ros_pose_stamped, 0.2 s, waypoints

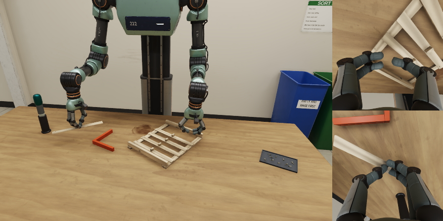R 384 -315 78, 1 -1 -100, 92 -38 1, 0, tips 0 -9 145, 12 5 146, -12 9 146. L 349 248 58, -8 -6 -99, 12 -99 5, 16, tips 0 17 130, 12 -16 131, -12 -16 130. Base. Camera 1254 238 605, -90 -11 -43, -13 99 1
right_pose: {position: {x: 0.3838, y: -0.3154, z: 0.0784}, orientation: {x: 0.831, y: 0.556, z: -0.001, w: 0.006}}
right_gripper: {position: 0.0000}
right_thumb: {thumb_x: 0.0000, thumb_y: -0.0087, thumb_z: 0.1448}
right_index: {index_x: 0.0115, index_y: 0.0051, index_z: 0.1461}
right_middle: {middle_x: -0.0115, middle_y: 0.0086, middle_z: 0.1464}
left_pose: {position: {x: 0.3489, y: 0.2482, z: 0.0576}, orientation: {x: 0.997, y: 0.059, z: -0.042, w: 0.030}}
left_gripper: {position: 0.0159}
left_thumb: {thumb_x: 0.0000, thumb_y: 0.0171, thumb_z: 0.1296}
left_index: {index_x: 0.0115, index_y: -0.0160, index_z: 0.1307}
left_middle: {middle_x: -0.0115, middle_y: -0.0158, middle_z: 0.1305}
base: {forward: 0.0000, left: 0.0000, turn_left: 0.000}

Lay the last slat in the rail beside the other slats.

right_pose: {position: {x: 0.3835, y: -0.3143, z: 0.0791}, orientation: {x: 0.831, y: 0.556, z: -0.002, w: 0.008}}
right_thumb: {thumb_x: 0.0000, thumb_y: -0.0050, thumb_z: 0.1431}
right_index: {index_x: 0.0115, index_y: 0.0046, index_z: 0.1462}
right_middle: {middle_x: -0.0115, middle_y: 0.0018, middle_z: 0.1436}
left_pose: {position: {x: 0.3487, y: 0.2490, z: 0.0573}, orientation: {x: 0.997, y: 0.059, z: -0.042, w: 0.031}}
left_gripper: {position: 0.0163}
left_thumb: {thumb_x: 0.0000, thumb_y: 0.0174, thumb_z: 0.1296}
left_index: {index_x: 0.0115, index_y: -0.0158, index_z: 0.1308}
left_middle: {middle_x: -0.0115, middle_y: -0.0160, middle_z: 0.1304}
base: {forward: -0.0058, left: 0.0555, turn_left: 0.001}
